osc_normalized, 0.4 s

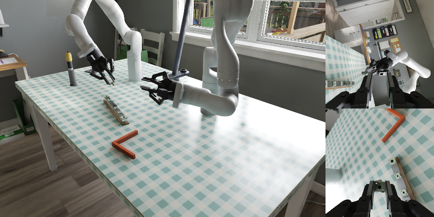R 453 39 956, -16 66 -73, 71 -44 -56, 19. L 442 316 1005, 42 -91 9, -24 -2 97, 23. Camera 981 1032 1339, -59 -68 -44, -76 65 -1

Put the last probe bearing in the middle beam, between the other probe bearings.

[-0.126, -0.248, -0.218, -0.247, -0.391, 0.288, 0.99, 0.000, 0.000, 0.000, 0.000, 0.000, 0.000, 0.47]
